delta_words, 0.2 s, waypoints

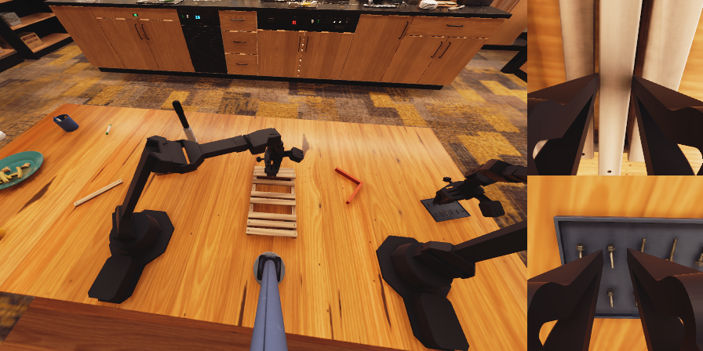R 700 632 327, 0 100 0, 97 0 24, 17. L 33 600 449, 0 100 0, 7 0 100, 22. Camera 659, 0 81 59, 100 0 0

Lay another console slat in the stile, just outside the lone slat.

R right 0 tipaway 0 open 1 L down 2 tipaway 0 close 2
